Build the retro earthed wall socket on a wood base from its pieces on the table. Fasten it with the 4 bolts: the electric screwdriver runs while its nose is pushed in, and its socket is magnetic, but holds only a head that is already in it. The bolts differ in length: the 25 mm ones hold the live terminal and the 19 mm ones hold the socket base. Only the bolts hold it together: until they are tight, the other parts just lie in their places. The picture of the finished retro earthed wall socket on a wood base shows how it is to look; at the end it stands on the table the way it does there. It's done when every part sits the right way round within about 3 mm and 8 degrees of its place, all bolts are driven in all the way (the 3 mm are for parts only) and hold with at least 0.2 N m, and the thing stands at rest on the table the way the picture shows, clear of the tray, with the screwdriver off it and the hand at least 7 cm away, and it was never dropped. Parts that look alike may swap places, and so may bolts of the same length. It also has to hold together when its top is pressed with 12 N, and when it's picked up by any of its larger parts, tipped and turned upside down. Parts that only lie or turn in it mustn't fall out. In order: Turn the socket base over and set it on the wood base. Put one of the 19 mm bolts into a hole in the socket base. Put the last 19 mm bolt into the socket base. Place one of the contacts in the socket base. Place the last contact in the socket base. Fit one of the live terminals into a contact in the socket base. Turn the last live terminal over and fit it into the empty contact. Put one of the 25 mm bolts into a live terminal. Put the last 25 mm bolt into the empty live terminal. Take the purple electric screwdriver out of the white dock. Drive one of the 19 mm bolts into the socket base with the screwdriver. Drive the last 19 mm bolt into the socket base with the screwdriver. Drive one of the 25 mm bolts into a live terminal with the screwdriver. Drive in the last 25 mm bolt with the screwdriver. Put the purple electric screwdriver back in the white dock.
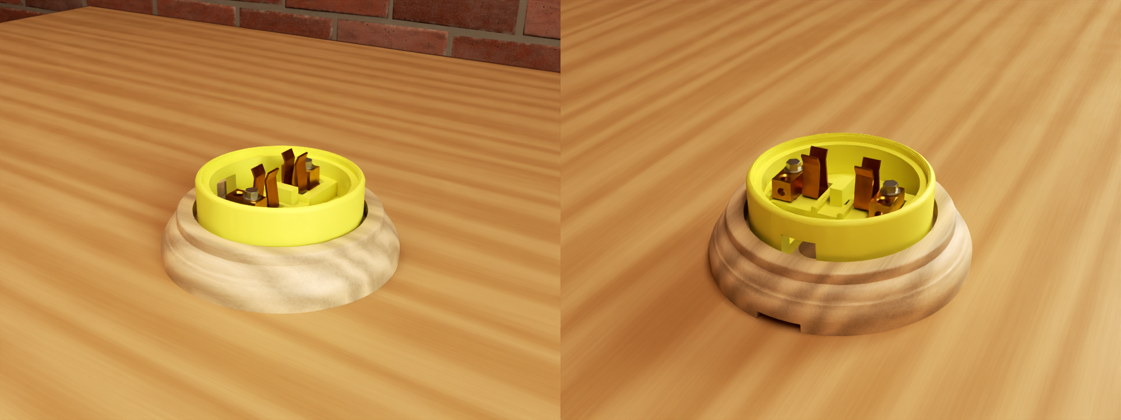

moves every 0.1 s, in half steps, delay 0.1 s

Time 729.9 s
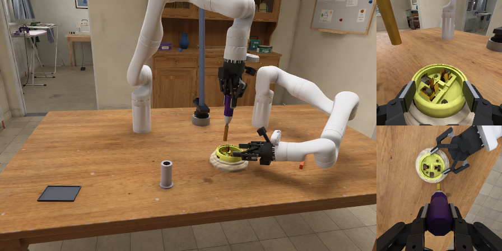C523 R531574479500600500537500407032e475480531 L552627494415524547548500588076e665583516

R410492451498546500500 L510480502
R410490451498546500500 L524460505
R412490450498546500500 L547452507
R416490449500546500500 L569454514
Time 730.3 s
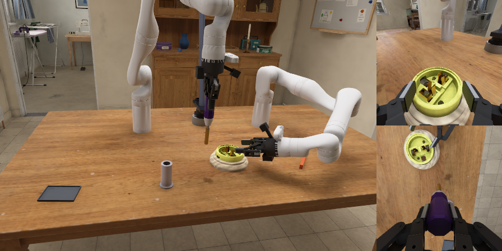C523 R514572470500600498508498400032e468477532 L557620495415525547548499588076e669577518

R418492451500544502500 L584458517
R416492451498544502500 L589458516
R414492452498544500500 L592460518500502500500
R413490454498544500500 L592458518e544478544
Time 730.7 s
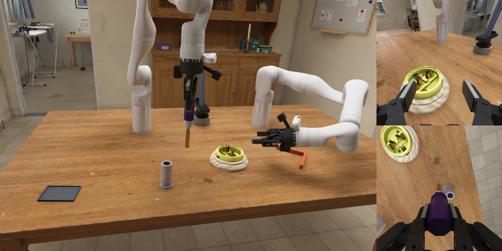C523 R497571460500600498475498403032e464477530 L576611498415525546548500588076e680570527

R424500460500538500500 L591458516
R439518467500530500500 L589458516
R462532478500520500500 L583458515
R484532491 L577462513
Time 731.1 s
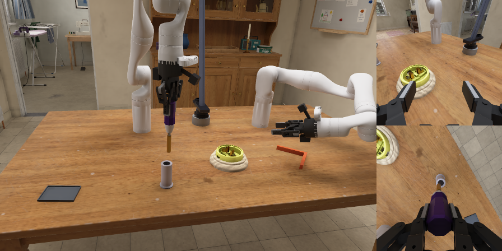C523 R484574453500600498454498411032e461478527 L594602502415526546548500588076e688565537

R498522500 L561472510
L542482506
L522490504
hold
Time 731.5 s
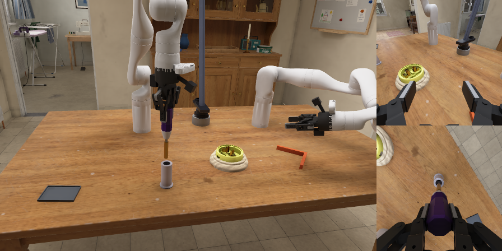C523 R483577453500600498453498412032e461478527 L604598503415526546548500588076e691562541

R500498500
hold
hold
L500500500
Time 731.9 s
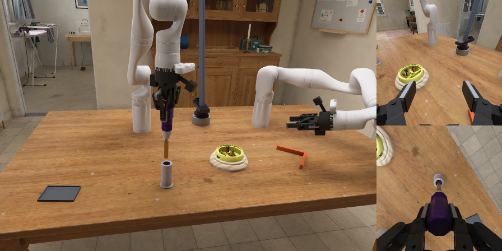C523 R483577453500600498454498411032e461478527 L604598503415525547548500587076e690562540

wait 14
R500502500
R502512498
R502522498
R502524498
R500520500
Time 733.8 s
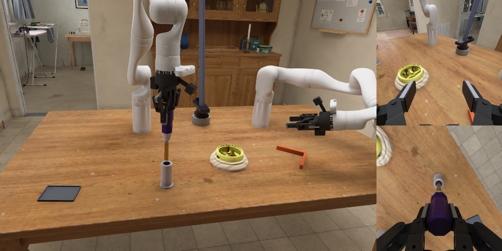C523 R483581452499600498453498412032e462478525 L604598503415525547548500588076e690562540

R498518500
R498520502
R498522500
R500530500
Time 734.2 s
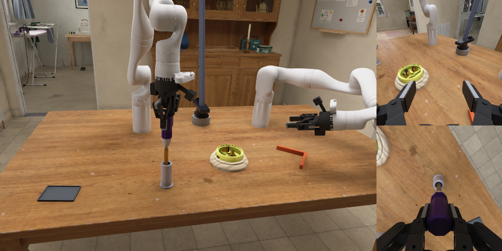C523 R483585452500600498454498411032e462479524 L604598503415525547548500588076e690562540

R500544500
R502554500
R502558502
R502550500
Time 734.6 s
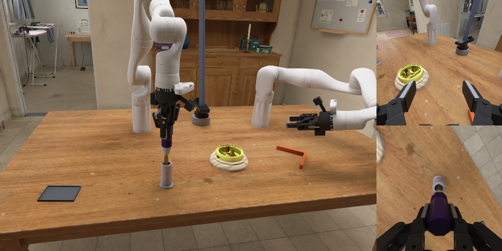C523 R483597452500600498453498412032e463481521 L604598503415525547548500588076e690562540

R502536500
R500522500
R500514500
R500510502
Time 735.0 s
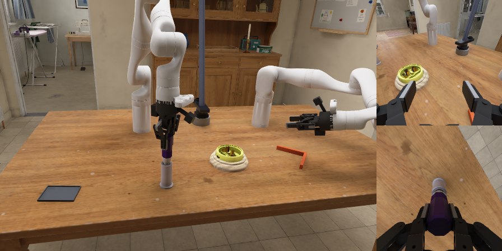C523 R484603452500600498454498411032e464483518 L604598503415525547548500588076e690562540

R500504500
hold
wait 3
R500502502500500500523
hold
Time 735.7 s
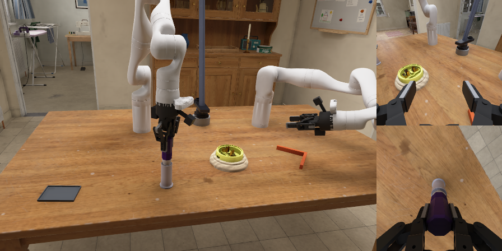C523 R484604452500600497453498412032e464483518 L604598503415525547548500588076e690562540

hold
R500500500
hold
hold
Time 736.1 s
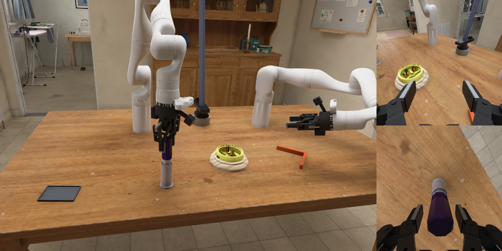C523 R484604453500600498453498412055e464483518 L604598503415525547548500588076e690562540

R500498500
R500486500
R500472498
R500454498
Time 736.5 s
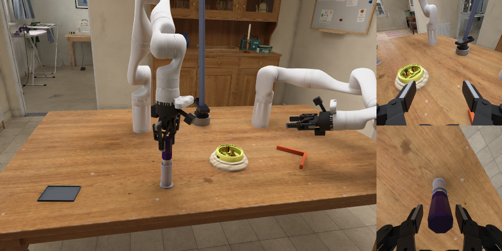C523 R484601452500600497453497412055e464482519 L604598503415525547548500587076e690562540

R500446502
R500438500
R498442500
R498458498
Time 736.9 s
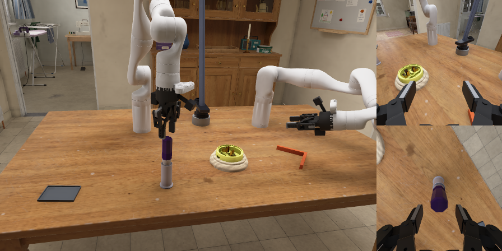C523 R483589453500600497454497411055e462479524 L604598503415525547548500587076e690562540

R498472498
R500488500
hold
hold
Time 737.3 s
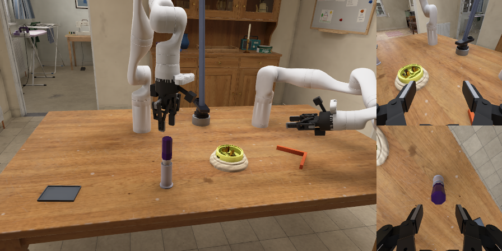C523 R483585452500600497453498412055e461479525 L604598503415525547548500587076e690562540

hold
hold
hold
hold
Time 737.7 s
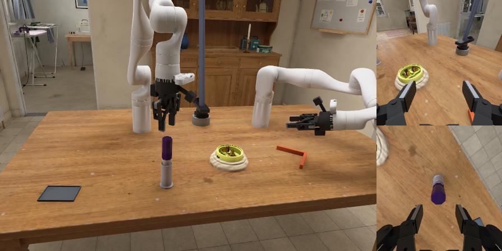C523 R483585452500600497453498412055e461479524 L604598503415525547548500587076e690562540

hold
hold
hold
hold
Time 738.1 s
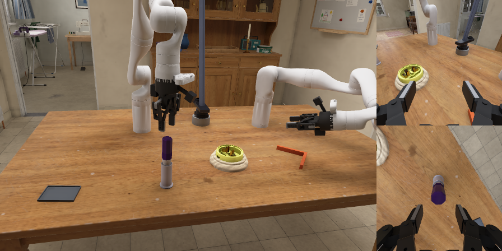C523 R483585452500600498453498412055e461479524 L604598503415525547548500587076e690562540

done
